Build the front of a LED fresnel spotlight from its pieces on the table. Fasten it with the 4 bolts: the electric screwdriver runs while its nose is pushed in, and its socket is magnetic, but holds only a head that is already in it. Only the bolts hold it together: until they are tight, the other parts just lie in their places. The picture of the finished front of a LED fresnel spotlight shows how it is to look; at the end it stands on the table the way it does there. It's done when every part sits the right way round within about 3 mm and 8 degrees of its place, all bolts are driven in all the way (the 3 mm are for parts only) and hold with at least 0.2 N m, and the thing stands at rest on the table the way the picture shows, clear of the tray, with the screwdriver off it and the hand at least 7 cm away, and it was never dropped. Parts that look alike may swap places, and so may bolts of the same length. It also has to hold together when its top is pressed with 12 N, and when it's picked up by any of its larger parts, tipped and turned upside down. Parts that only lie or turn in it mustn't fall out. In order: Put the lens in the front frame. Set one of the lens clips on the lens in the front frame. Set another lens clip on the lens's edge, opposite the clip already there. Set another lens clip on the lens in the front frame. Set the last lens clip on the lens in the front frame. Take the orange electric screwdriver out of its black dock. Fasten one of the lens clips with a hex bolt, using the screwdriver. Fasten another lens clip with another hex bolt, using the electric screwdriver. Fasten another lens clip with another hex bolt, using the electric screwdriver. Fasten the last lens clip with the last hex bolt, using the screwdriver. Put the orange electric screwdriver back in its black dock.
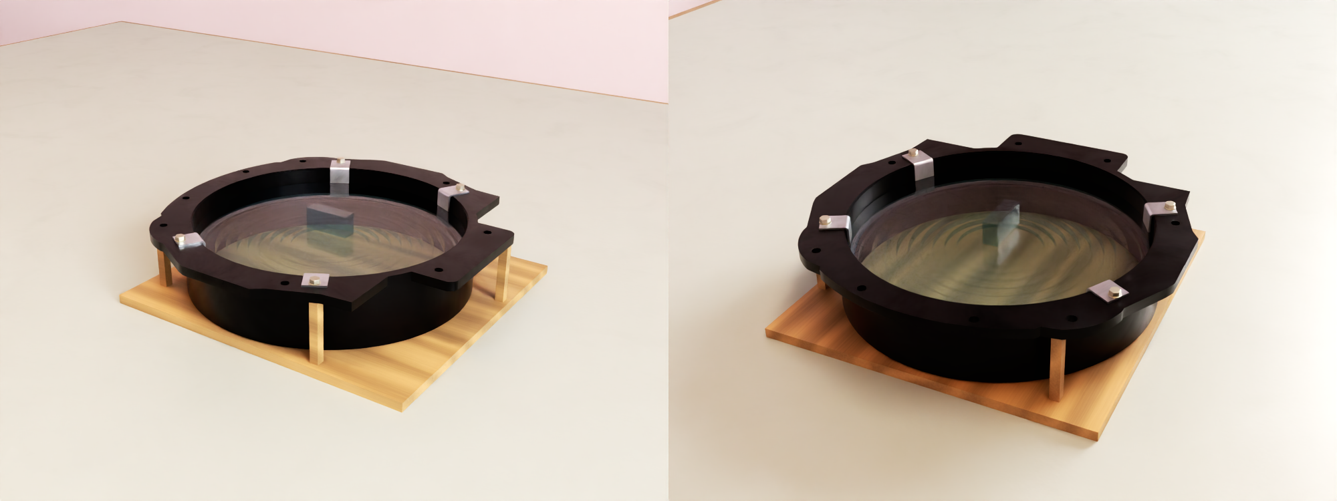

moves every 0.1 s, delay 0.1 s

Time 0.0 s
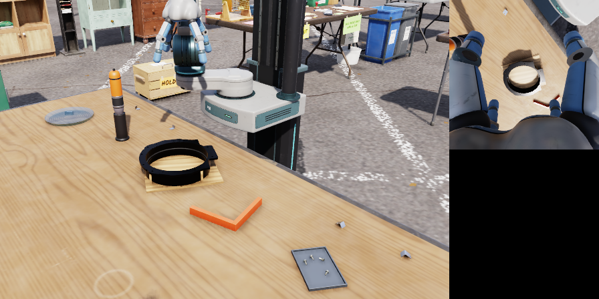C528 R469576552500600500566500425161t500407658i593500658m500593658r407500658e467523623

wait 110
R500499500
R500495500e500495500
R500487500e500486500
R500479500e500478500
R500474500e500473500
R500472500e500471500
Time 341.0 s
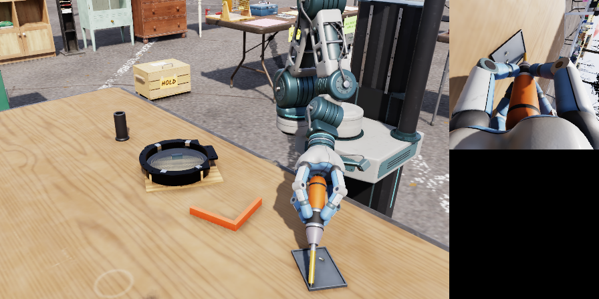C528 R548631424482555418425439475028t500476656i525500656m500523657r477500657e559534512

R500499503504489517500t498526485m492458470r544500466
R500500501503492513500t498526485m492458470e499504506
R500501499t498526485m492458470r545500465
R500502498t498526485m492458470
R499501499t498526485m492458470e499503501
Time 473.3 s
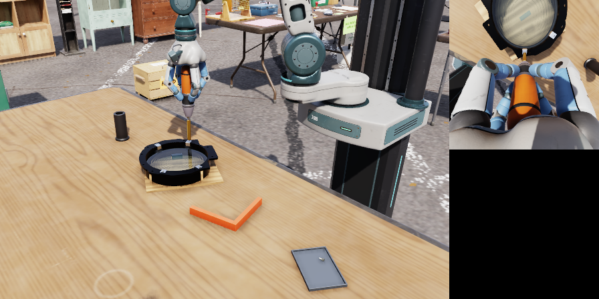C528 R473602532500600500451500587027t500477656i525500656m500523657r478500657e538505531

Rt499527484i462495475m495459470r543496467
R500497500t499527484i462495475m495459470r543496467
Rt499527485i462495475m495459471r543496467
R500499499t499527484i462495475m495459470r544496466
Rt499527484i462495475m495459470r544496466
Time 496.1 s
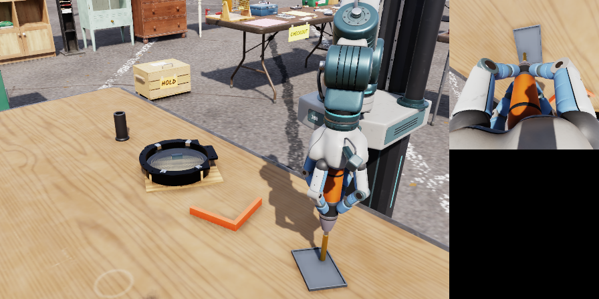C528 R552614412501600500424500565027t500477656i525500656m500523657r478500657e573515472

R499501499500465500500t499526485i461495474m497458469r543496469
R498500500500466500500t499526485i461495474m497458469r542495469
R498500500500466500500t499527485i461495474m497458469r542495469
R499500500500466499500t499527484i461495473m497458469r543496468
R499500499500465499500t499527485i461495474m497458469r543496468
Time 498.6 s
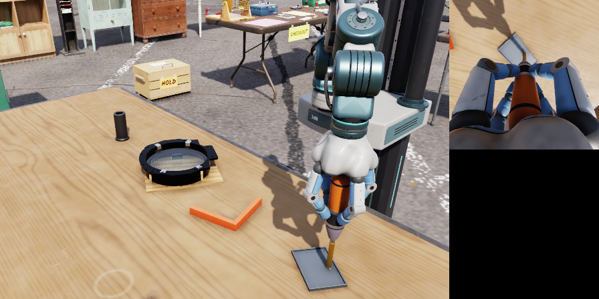C528 R553614405501600502527502404027t500477656i525500656m500523657r478500657e565519469

R503500491t499526485i461495473m497458468r543496468
R504500490t499526486i461495474m497458469r543496468
R505500490t499526485i461495473m497458468r543496468
R504500491t499526485i461495473m497458468r543495468
R503500491499499499500t499526485i461495473m497458468r542495468
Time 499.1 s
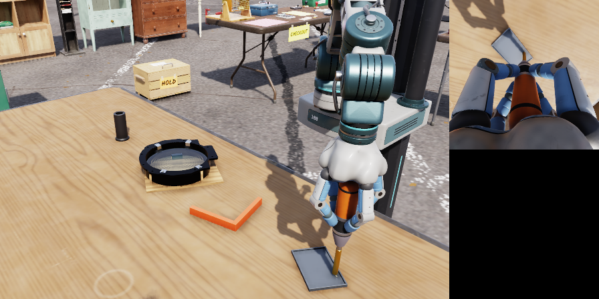C528 R555614400501600502527502404028t500477656i525500656m500523657r478500657e566522465

R502500493499498499500t499526486i461495474m497458469r542495469
R502500495499495500500t499526485i461495473m497458468r543496468
R502500497499494500500t499526485i461495473m497458468r543496468
R501500499499494500500t499526485i461495473m497458468r543496468
R500500500500495500500t499526486i461495474m497458469r542495469
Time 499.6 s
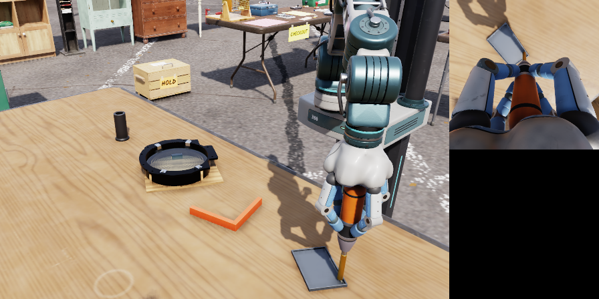C528 R557614397501600501534501406028t500477656i525500656m500523657r478500657e567524463

R500499501500497500500t499526485i461495473m497458468r543496468
R500497500t499526485i461495473m497458468r543496468
R499494499t499526485i461495473m497458469r543496468
R498492497t499527484i461495473m497458468r543496468
R497491494t499527484i461495473m497458468r543496468
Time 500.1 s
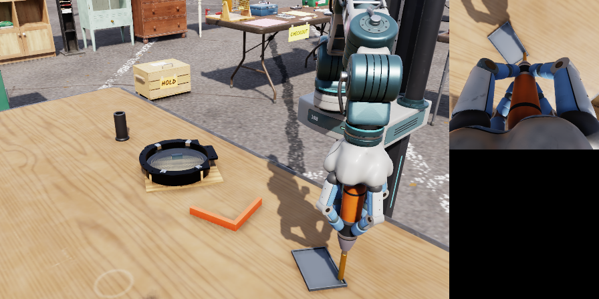C528 R556613396501600501538501407028t500477656i525500656m500523657r478500657e567524463

R496492493t499527485i461495473m497458468r543496468
R497493494t499526485i461495473m497458468r543496468
R498495496t499526485i461495473m497458468r543496468
Ri461495473m497458468r543496468
Rt499527484i461495473m497458468r543496468
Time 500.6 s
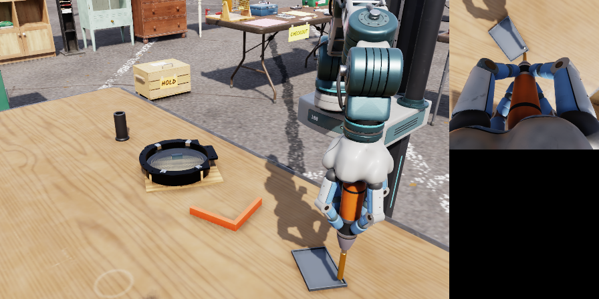C528 R555611393501600501538501407028t500477656i525500656m500523657r478500657e566525461

Ri461495473m497458468r543496468
Rt499527485i461495473m497458468r543496468
R500498500t499526485i461495473m497458468r543496468
Rt499526485i461495473m497458468r543496468
Ri461495473m497458468r543496468
Rt499527484i461495473m497458468r543496468
Ri461495473m497458468r543496468
Rt499526485i461495473m497458468r543496468
Rt499526485i461495473m497458468r543496468
Rt499527485i461495473m497458468r543496468
Ri461495473m497458468r543496468
Rt499527485i461495473m497458468r543496468
Ri461495473m497458468r543496468
Ri461495473m497458468r543496468
Ri461495473m497458468r543496468
Ri461495473m497458468r543496468
Ri461495473m497458468r543496468
Ri461495473m497458468r543496468
Ri461495473m497458468r543496468
Ri461495473m497458468r543496468
Ri461495473m497458468r543496468
Ri461495473m497458468r543495468
Ri461495473m497458468r543495468
Ri461495473m497458468r543495468
Ri461495473m497458468r543495468
Ri461495473m497458468r543495468
Ri461495473m497458468r543495468
Ri461495473m497458468r543495468
Ri461495473m497458468r543495468
Ri461495473m497458468r543495468
Ri461495473m497458468r543495468
Ri461495473m497458468r543495468
Ri461495473m497458468r543495468
Ri461495473m497458468r543495468
Ri460495473m497458468r543495468
Ri460495473m497458468r543495468
Rt499527484i460495473m497458468r543495468
Rt499527484i460495473m497458468r543495468
Ri460495473m497458468r543495468
Rt499527485i460495473m497458469r543495469
R499498502499501499500t499527485i460495473m497458469r543495469
R496499508496505497500t499527484i460495473m497458468r543495468
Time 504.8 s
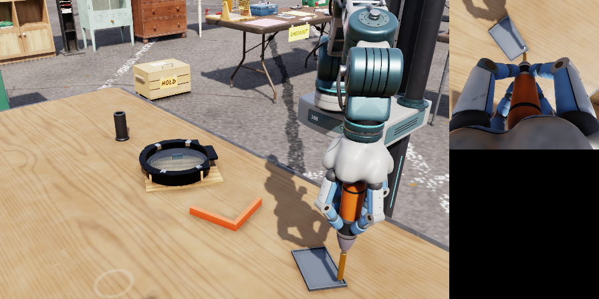C528 R555611393501600501538501407028t500477656i525500656m500523657r478500657e566525461

R491499516492511495500t499527484i460495473m497458468r543495468
R488499523490515493500t499527484i460495473m497458468r543495468
R488500526489518490500t499527484i460495473m497458468r543495468
R488502527488519488500t499527484i460495473m497458468r543495468
R488503528489518488500t499527484i460495473m497458468r543495468
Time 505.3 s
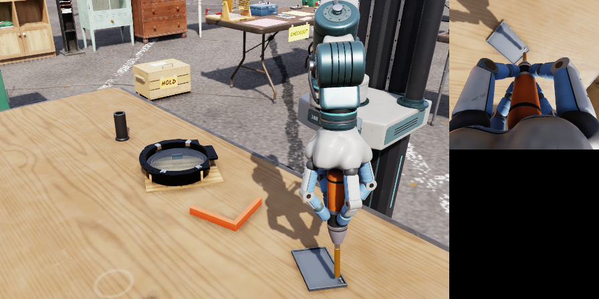C528 R551611401510599486516484403028t500477656i525500656m500523657r478500657e560516474

R489504527490518487500i460495473m497458468r543495468
R491506526490518486500i460495473m497458469r543495469
R490507526490517485500t499527485i460495473m497458469r543495469
R490507525491516484500t499527485i460495473m497458469r543495469
R489509524491514484500i460495473m497458468r543495468
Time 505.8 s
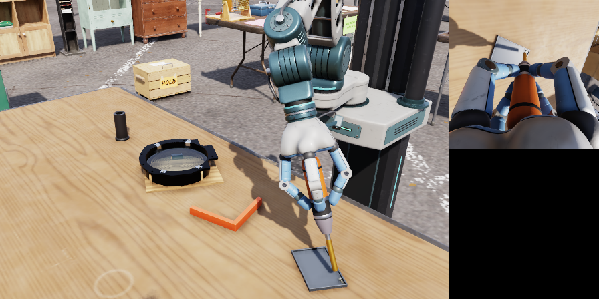C528 R546614413522590464482467407028t500477656i525500656m500523657r478500657e550511490

R489513523490511484500t499527484i461495473m497458468r543495468
R489516522488507485500t499527484i461495473m497458468r543495468
R490519521486504487500i461495473m497458468r543495468
R491521519486501490500i461495473m497458468r543495468
R492521517486500491500i461495473m497458468r543495468
